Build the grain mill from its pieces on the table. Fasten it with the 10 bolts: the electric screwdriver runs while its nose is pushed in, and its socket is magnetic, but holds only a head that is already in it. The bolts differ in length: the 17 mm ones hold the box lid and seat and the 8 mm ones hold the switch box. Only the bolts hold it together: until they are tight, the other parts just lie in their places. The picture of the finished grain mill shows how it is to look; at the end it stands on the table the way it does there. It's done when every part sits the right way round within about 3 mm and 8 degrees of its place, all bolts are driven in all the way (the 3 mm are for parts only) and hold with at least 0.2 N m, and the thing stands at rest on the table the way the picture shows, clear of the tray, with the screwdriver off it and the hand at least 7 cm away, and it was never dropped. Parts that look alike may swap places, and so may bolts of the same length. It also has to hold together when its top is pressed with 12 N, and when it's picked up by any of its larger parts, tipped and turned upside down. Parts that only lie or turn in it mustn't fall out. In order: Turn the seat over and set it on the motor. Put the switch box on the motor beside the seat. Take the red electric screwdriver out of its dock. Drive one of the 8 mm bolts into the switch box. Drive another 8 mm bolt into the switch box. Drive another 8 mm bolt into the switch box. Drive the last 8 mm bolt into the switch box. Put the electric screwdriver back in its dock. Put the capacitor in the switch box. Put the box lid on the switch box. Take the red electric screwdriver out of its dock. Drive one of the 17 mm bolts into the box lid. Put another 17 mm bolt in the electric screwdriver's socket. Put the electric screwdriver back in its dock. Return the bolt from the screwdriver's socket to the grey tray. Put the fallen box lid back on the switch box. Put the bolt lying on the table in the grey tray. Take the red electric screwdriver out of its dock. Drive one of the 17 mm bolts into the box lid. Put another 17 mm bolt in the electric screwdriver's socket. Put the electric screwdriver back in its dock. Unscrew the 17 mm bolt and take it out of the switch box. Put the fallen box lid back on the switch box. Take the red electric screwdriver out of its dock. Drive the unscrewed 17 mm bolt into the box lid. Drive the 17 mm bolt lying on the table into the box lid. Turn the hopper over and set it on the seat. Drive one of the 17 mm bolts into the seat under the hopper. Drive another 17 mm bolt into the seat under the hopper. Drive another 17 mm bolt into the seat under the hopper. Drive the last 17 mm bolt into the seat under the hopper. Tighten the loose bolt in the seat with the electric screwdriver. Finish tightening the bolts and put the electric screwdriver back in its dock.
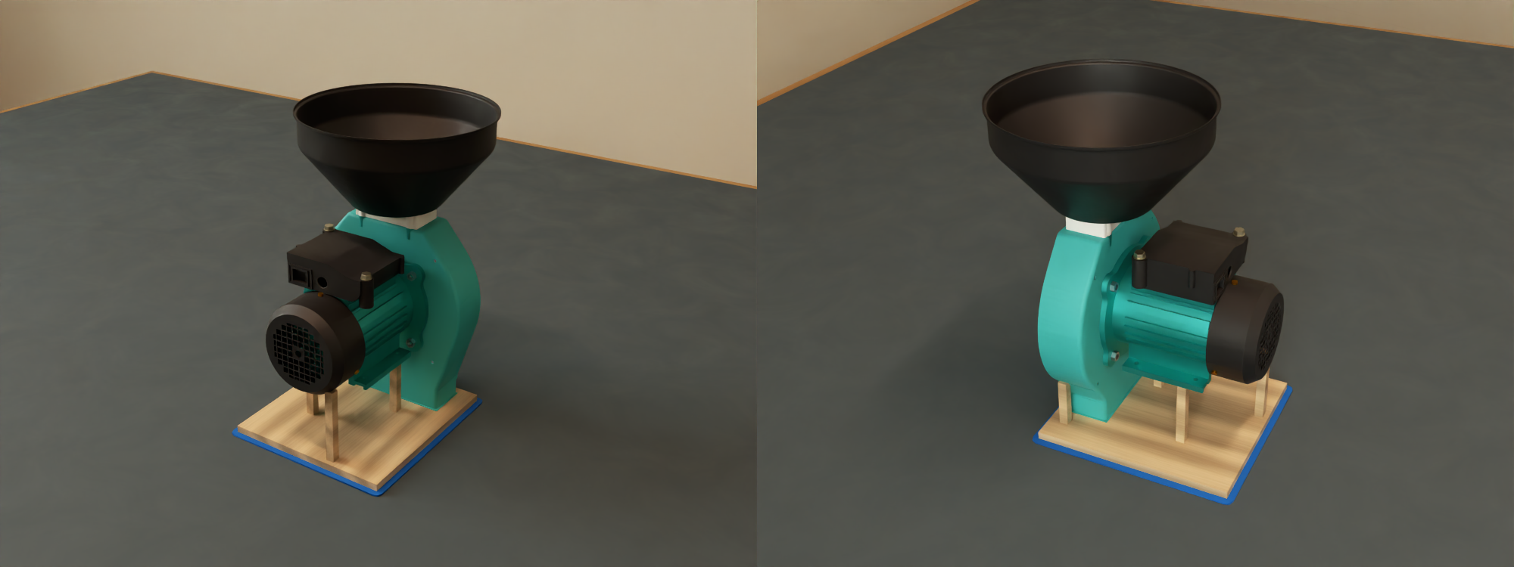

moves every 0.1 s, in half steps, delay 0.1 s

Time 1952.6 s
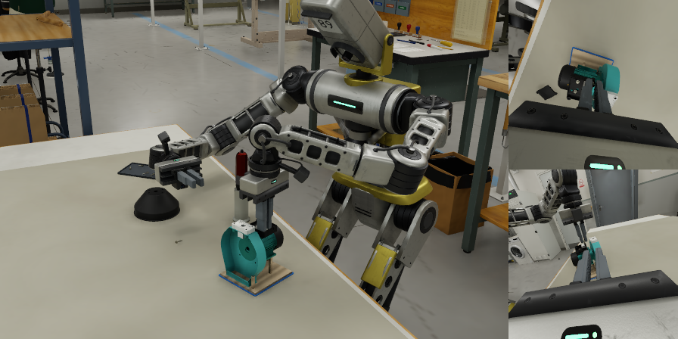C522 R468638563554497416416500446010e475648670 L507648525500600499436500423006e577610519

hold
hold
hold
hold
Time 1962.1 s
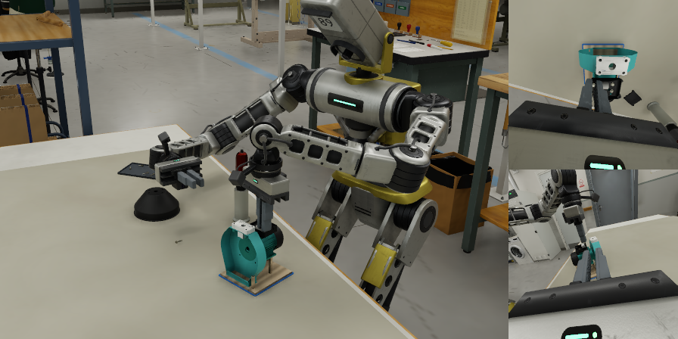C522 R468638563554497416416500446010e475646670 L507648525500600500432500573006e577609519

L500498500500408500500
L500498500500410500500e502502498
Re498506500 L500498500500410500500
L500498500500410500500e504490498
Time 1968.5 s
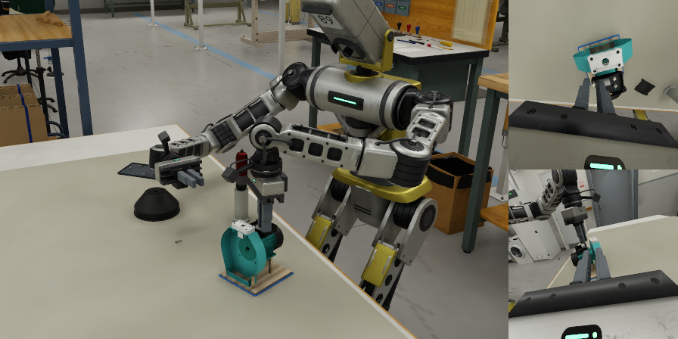C522 R468638563554497416416500446010e476646670 L507648525500600500492500600014e578606518

L500500500500614500500
L500500500500614500500
L500500500500612500500e500490498
Re498502502 L500500502500612500500
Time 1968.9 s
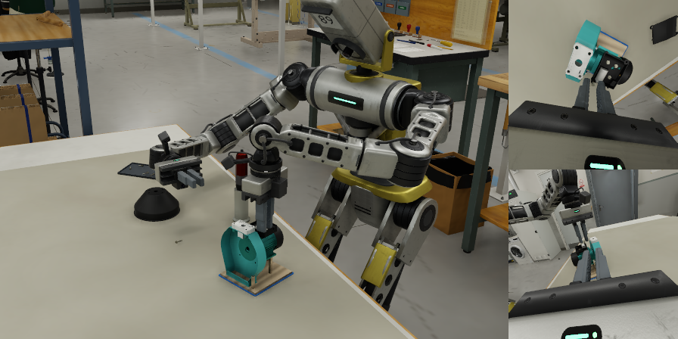C522 R468638563554497416416500446010e475647670 L507648526500600500571500570014e578605518

L500498500500614500500
L500498500500614500500
L500502500500614500500
L498500500500614500500
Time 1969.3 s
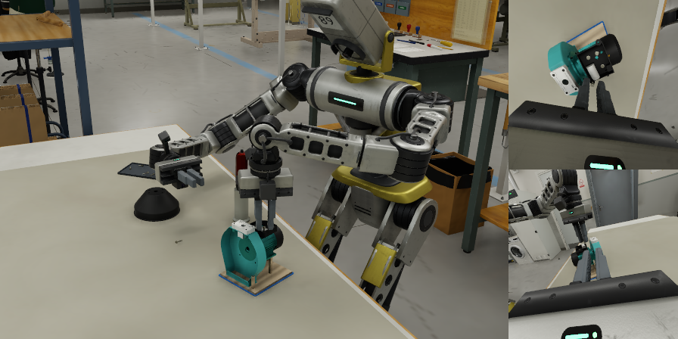C522 R468638563554497416416500446010e475646670 L507648526500600500600500490014e578603518

L500500500500612500500
L500500498500612500500
L500500498500612500500
L500500500500580500500
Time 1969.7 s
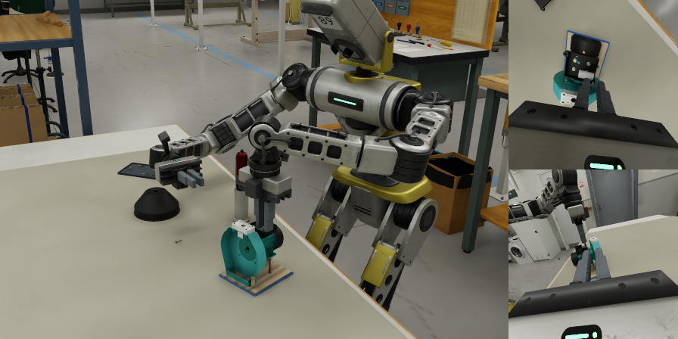C522 R468638563554497416416500446010e475646670 L507648525501600500557499418014e578604518

L500500502500532500496
hold
L500500500500500500497
hold
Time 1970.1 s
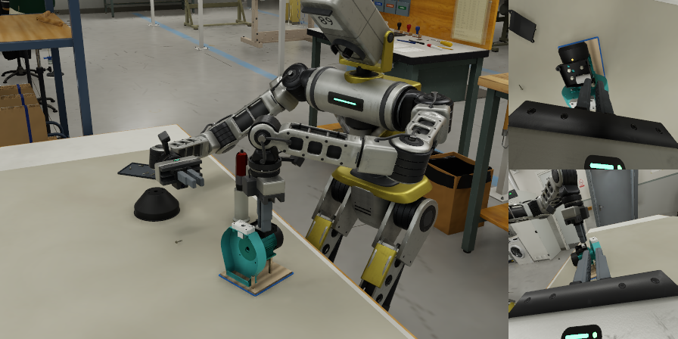C522 R468638563554497416416500446010e475646670 L507648526501600500535499406010e578604518

L500500500500500500497
hold
hold
hold
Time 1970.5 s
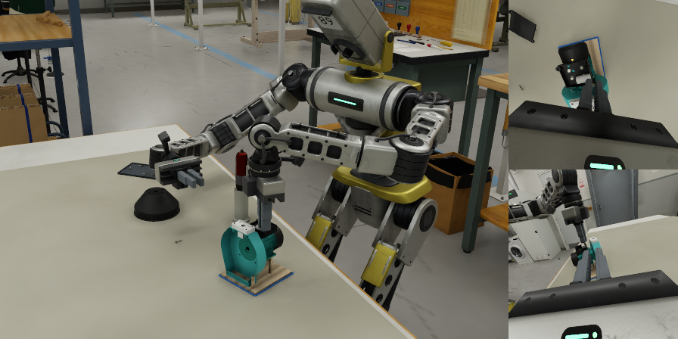C522 R468638563554497416416500446010e475646670 L507648526501600500535500406006e578604518

hold
hold
hold
hold
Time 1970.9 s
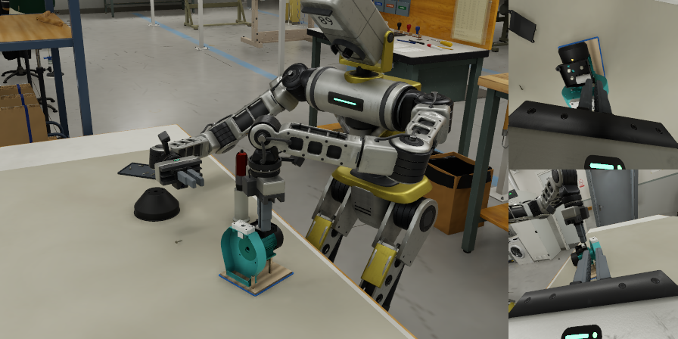C522 R468638563554497416416500446010e475646670 L507648526501600500535499406006e578604518

hold
hold
hold
hold
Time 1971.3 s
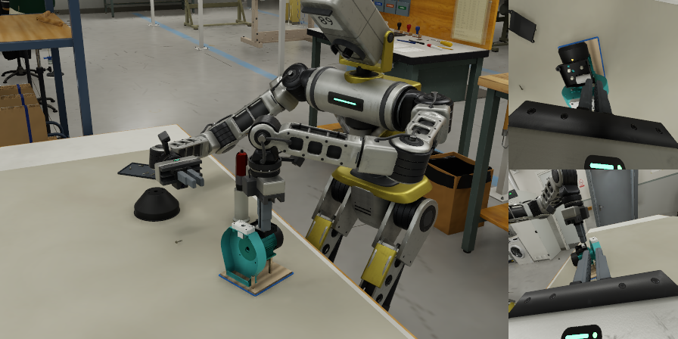C522 R468638563554497416416500446010e475646670 L507648526501600500535499406006e578604518

L500500500500496500500
L500500500500464500500e502494498
Re500502500 L500500500500428500500
L500500500500414500500
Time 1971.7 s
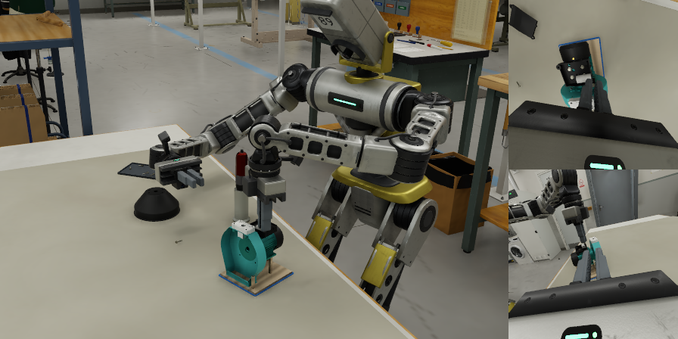C522 R468638563554497416416500446010e475647670 L507648526500600500552500415006e578603518

L500500500500410502500
L500500500500408500500
L500500498500410500500
L500500498500410500500
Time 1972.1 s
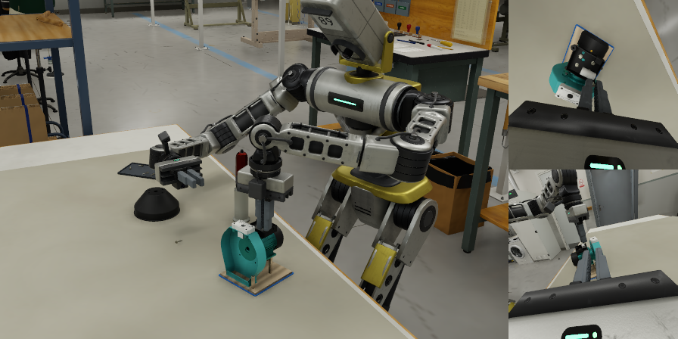C522 R468638563554497416416500446010e475646670 L507648526500600500595500468006e578603518

L500500498500410500500
L500500498500410500500
L502500498500408500500
L502500500500408498500
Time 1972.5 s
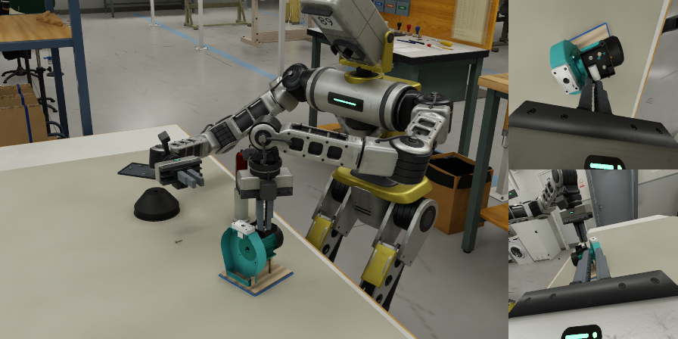C522 R468638563554497416416500446010e475646670 L507648526499600500593500536006e578605518

L502500500500410498500e498496500
L502500500500410500500
L502500500500410500500
L502500500500410498500
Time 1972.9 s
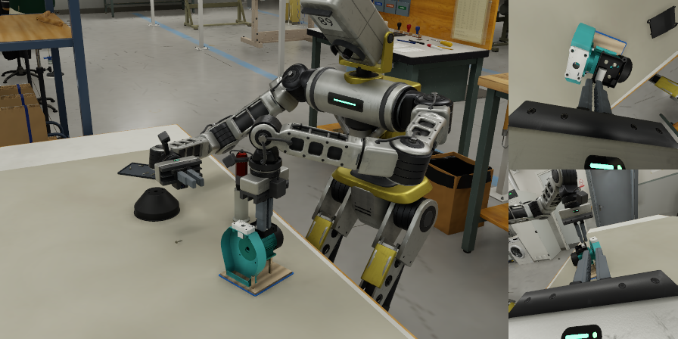C522 R468638563554497416416500446010e475646670 L507648526499600500548500588006e578605518

L502500500500410498500
L502500500500410498500
L502500500500408498500e498498500
Re502498500 L502500500500408500500
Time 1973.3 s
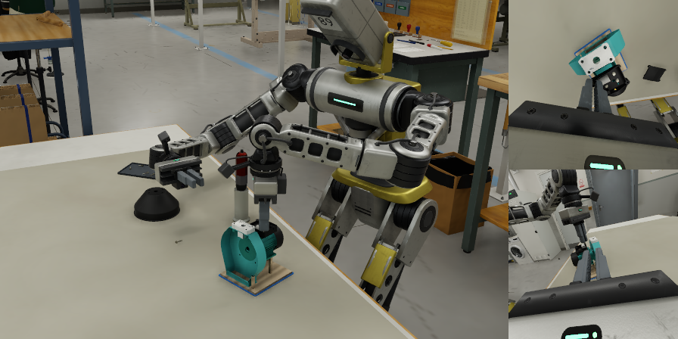C522 R468638563554497416416500446010e475646670 L507648525499600500490500599006e578606518

L502500500500410500500
L502500502500410500500
L502500502502410498500
L502500502502410498500
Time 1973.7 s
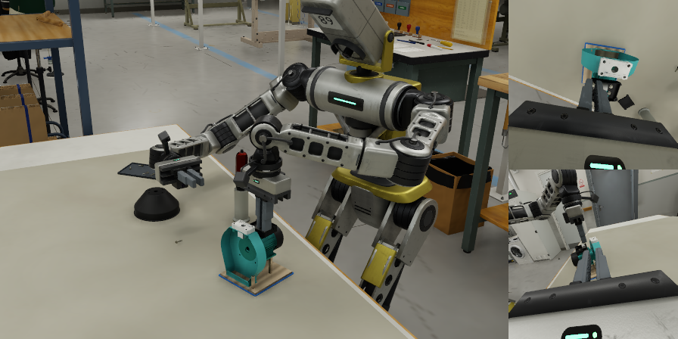C522 R468638563554497416416500446010e476646670 L507648525499600499428500569006e578605518

L500500502500410500500
L500500502500410500500
L500500502500410500500
L500500502500410500500
